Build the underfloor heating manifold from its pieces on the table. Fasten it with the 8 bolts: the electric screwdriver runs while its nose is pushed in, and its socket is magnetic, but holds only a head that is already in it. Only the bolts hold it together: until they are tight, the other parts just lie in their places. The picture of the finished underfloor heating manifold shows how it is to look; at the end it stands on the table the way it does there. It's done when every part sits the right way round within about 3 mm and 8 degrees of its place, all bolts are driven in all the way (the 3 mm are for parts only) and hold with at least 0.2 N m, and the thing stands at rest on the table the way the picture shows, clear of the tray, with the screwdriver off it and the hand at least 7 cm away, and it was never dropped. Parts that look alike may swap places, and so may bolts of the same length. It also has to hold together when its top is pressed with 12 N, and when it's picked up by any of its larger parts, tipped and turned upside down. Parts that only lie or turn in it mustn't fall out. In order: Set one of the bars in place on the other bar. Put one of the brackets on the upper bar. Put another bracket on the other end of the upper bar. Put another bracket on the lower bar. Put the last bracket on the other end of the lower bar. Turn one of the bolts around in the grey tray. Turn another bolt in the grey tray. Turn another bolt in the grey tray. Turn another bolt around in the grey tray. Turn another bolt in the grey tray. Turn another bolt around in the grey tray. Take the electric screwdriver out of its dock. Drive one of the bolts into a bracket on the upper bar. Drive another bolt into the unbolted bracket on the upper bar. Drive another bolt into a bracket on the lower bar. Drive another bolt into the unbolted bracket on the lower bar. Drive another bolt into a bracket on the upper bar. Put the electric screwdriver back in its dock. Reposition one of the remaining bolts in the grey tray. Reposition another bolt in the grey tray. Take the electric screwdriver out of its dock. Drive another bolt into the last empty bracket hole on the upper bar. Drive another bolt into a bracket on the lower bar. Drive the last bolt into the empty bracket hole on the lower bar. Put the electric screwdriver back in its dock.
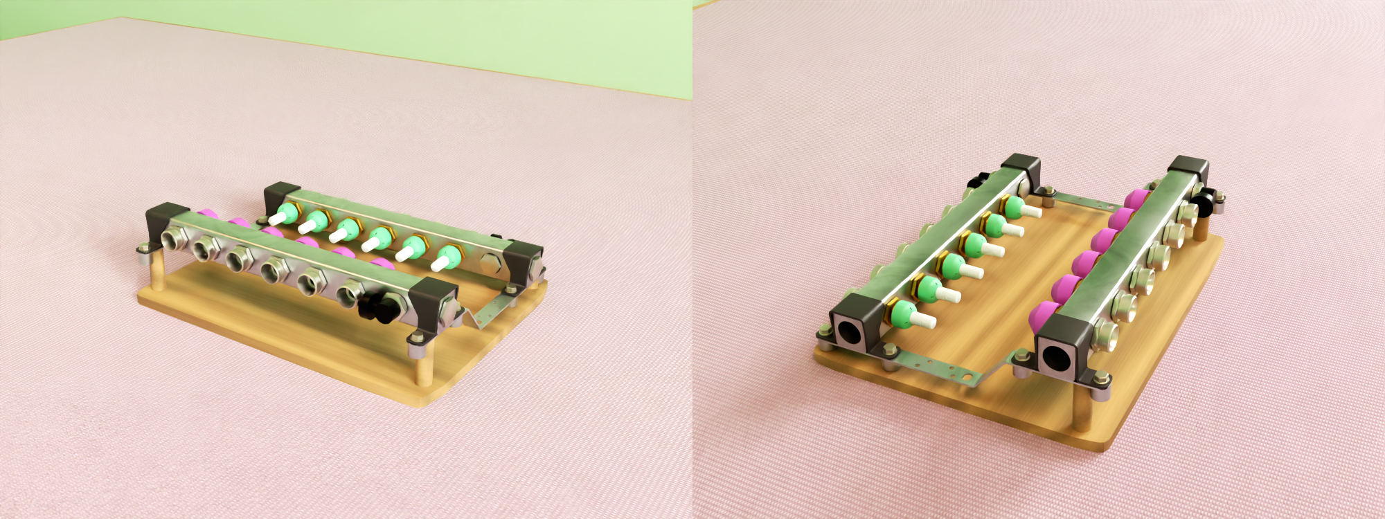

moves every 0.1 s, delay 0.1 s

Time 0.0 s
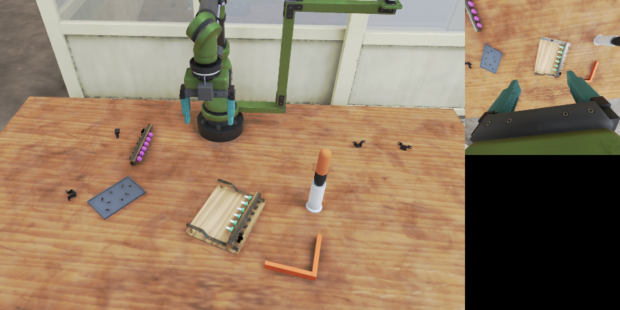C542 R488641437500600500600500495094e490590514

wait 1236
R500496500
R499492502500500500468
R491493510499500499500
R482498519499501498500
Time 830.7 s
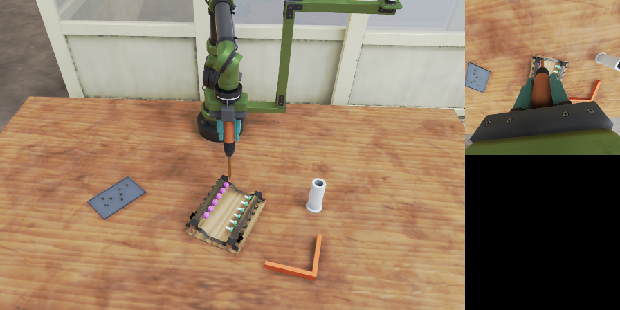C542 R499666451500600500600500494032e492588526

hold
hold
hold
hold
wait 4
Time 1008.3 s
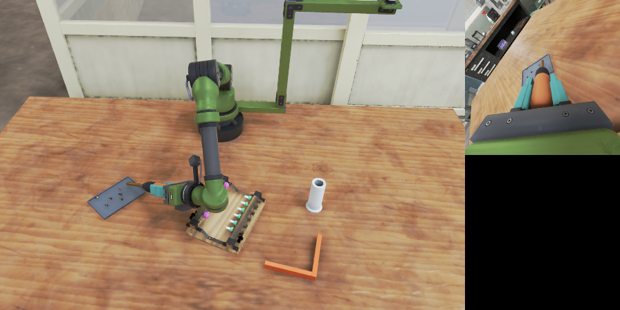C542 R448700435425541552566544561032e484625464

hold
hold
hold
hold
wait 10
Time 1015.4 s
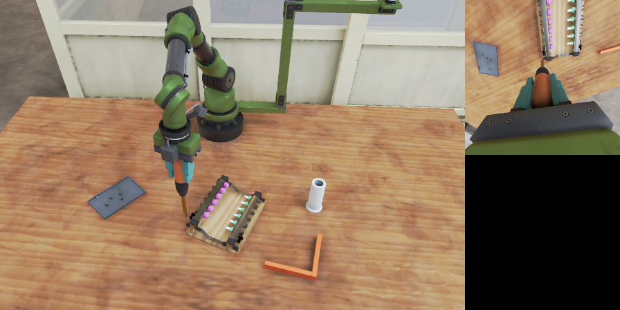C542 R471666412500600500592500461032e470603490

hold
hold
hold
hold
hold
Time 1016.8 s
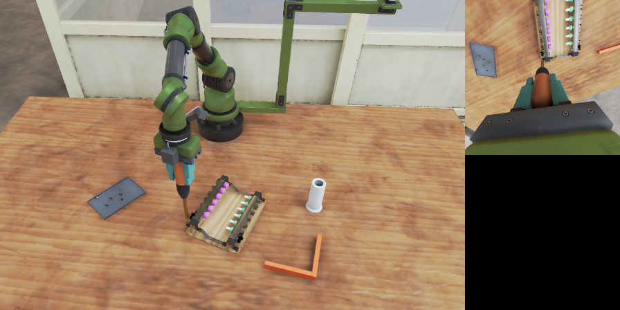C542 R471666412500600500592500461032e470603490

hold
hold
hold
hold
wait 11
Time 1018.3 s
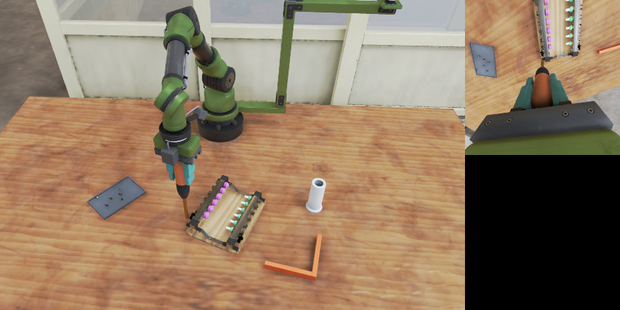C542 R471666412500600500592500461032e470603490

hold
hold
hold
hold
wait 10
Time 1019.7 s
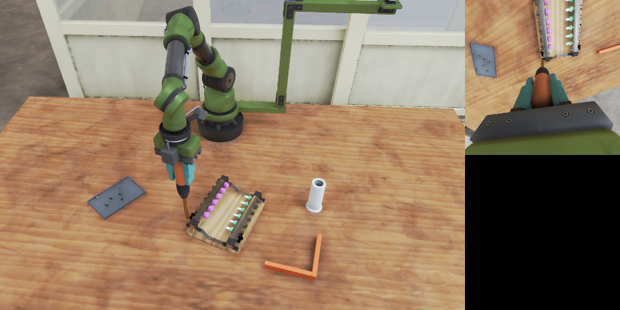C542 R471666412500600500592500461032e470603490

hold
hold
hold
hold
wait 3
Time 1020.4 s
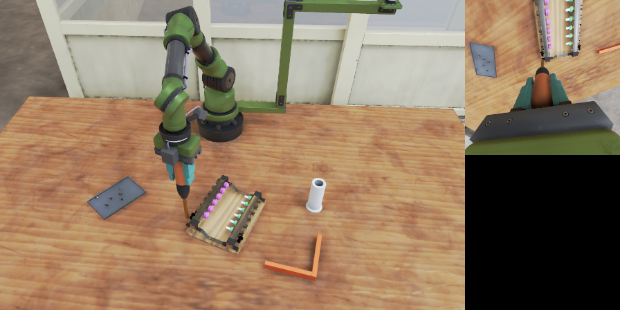C542 R471666412500600500592500461032e470603490

hold
hold
hold
hold
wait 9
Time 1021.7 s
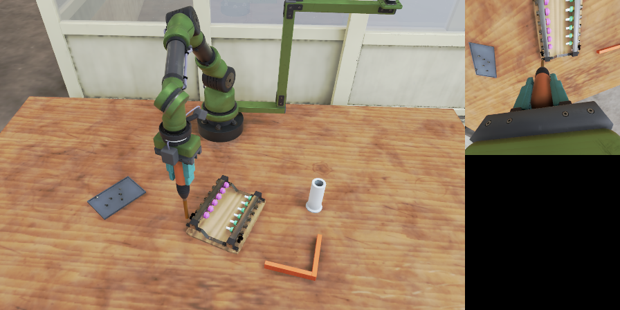C542 R471666412500600500592500461032e470603490

hold
hold
hold
hold
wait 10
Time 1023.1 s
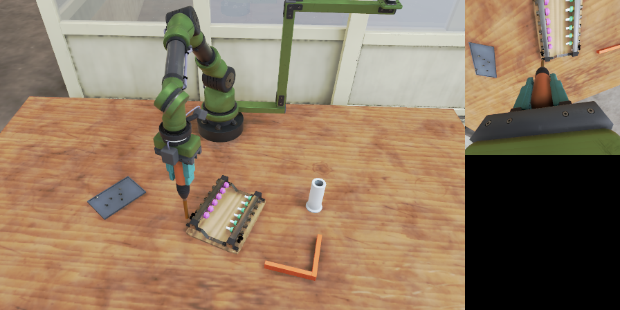C542 R471666412500600500592500461032e470603490

hold
hold
hold
hold
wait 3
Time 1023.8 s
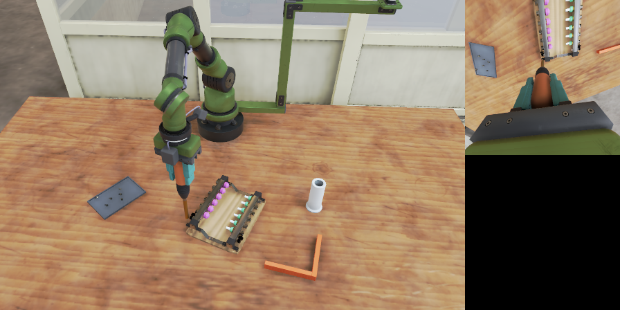C542 R471666412500600500592500461032e470603490

hold
hold
hold
hold
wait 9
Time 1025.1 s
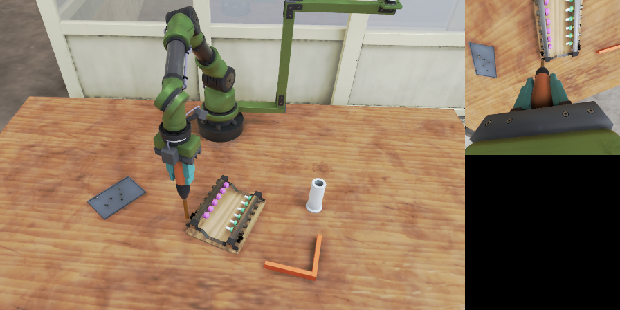C542 R471666412500600500592500461032e470603490

hold
hold
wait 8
R500500500
R500502500
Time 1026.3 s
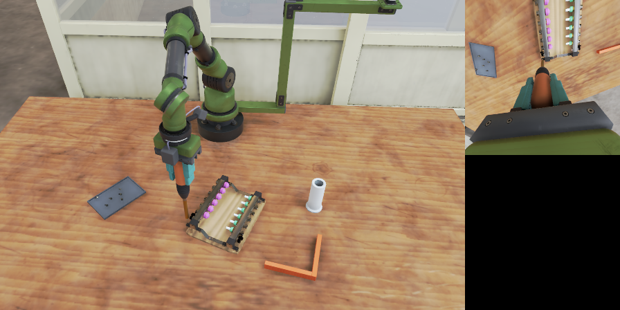C542 R471666412500600500592500461032e470603490

R500504500
R499506500
R499507500
R500506500
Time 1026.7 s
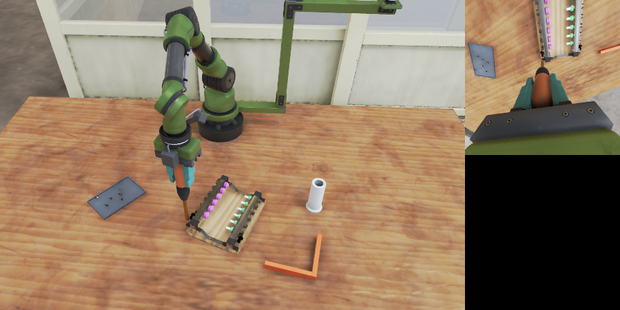C542 R471669412500600500592500461032e470603490

R500504500
R501503500
R501502500
R500501500
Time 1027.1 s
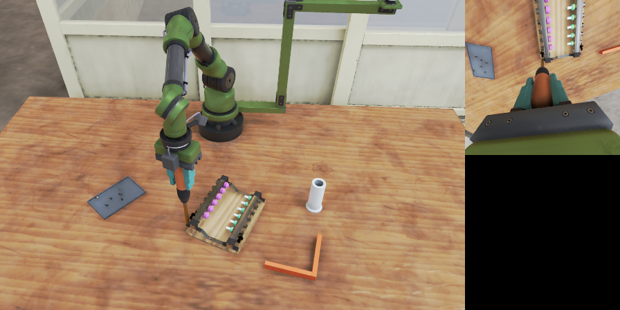C542 R471671412500600500592500461032e470603489

hold
hold
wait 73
R499499499
R500500499
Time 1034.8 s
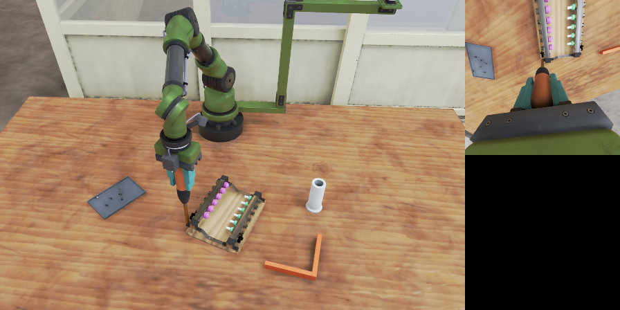C542 R471671412500600500592500461032e470603489

R500502500
hold
R500500500
hold
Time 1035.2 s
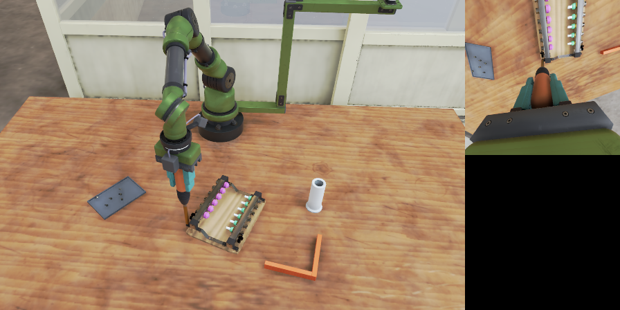C542 R471672412500600500592500461032e470603489

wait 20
R500500500
R499502501
hold
hold
hold
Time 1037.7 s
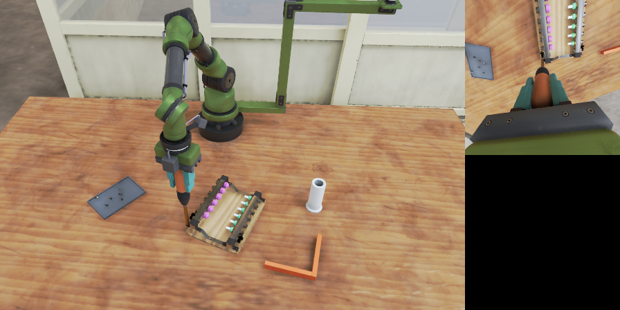C542 R471673412500600500592500461032e469603489

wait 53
R500500500
R500501499
R500502499
R500504499
R500505499
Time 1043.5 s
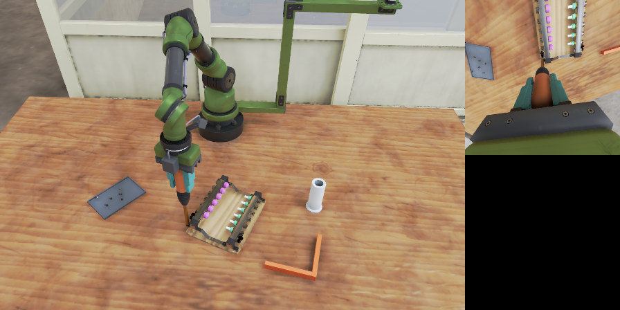C542 R471673412500600501592500461032e469604489

hold
R500504500
hold
hold
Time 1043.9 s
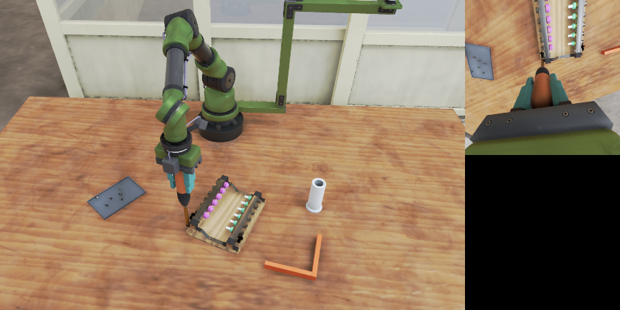C542 R471673412500600501592500461032e469604489

hold
hold
hold
hold
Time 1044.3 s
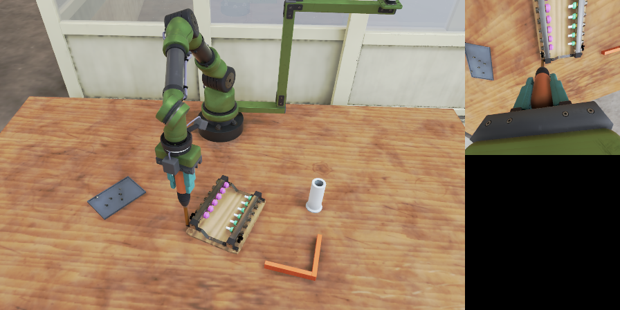C542 R471673412500600501592500461032e469604489

hold
hold
hold
hold
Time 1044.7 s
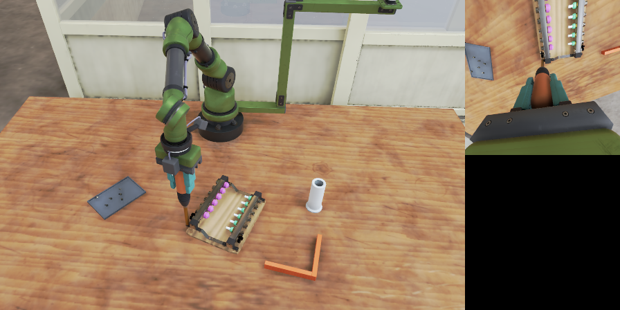C542 R471673412500600501592500461032e469604489

hold
hold
hold
hold
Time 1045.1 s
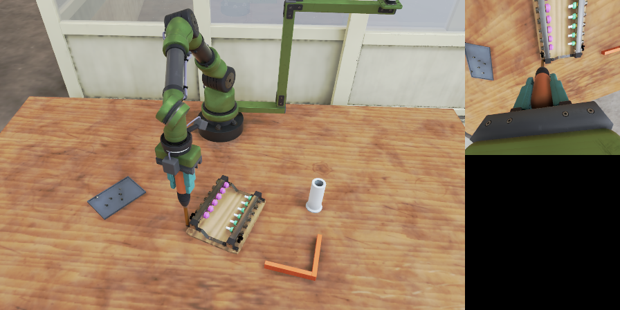C542 R471674412500600501592500461032e469604489

hold
hold
hold
hold
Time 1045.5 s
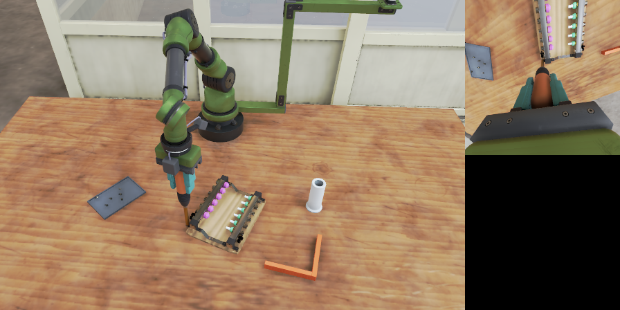C542 R471674412500600501592500461032e469604489

hold
hold
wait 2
R500503500
hold
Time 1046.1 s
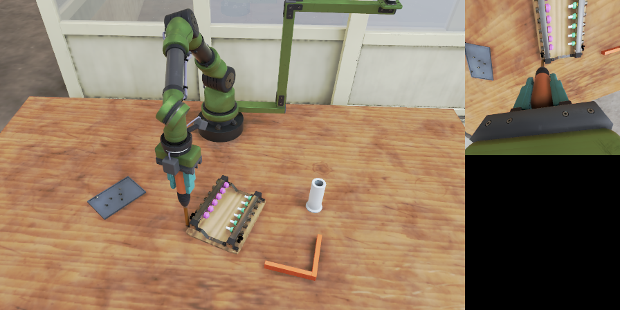C542 R471674412500600501592500461032e469604489

hold
R500504500
R500505500e495502500
hold
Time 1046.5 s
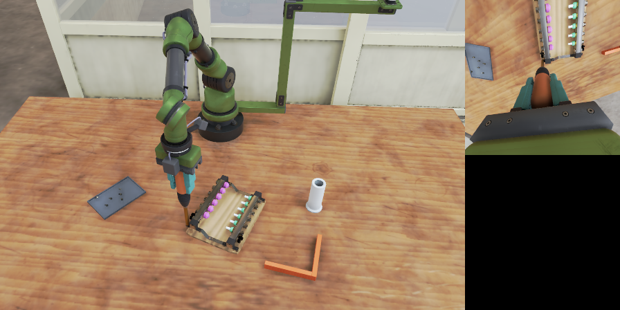C542 R471674412500600501592501461032e469604489

hold
hold
R499504500
hold
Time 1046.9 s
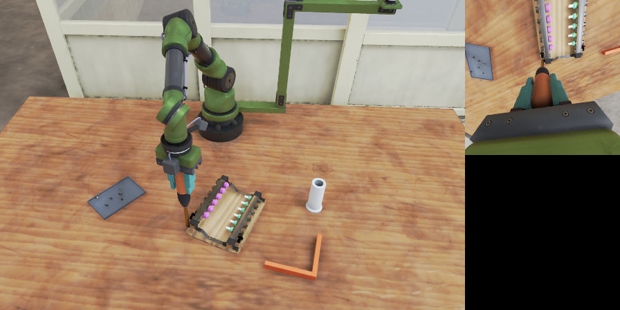C542 R471674412500600500592500461032e468604489

hold
R500503500
hold
hold
